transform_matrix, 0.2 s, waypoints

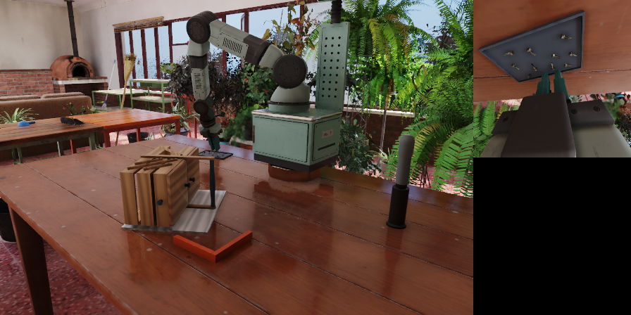R -11 -443 790, -35 -6 -93, 17 -98 0, 12. Camera 1039 683 1165, -70 -66 -27, -68 73 -1
matrix: 0.919 0.174 -0.354 -0.011 0.163 -0.985 -0.061 -0.443 -0.359 -0.002 -0.933 0.790; gripper: 0.012

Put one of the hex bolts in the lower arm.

matrix: 0.925 0.164 -0.342 -0.011 0.154 -0.986 -0.059 -0.446 -0.347 0.002 -0.938 0.788
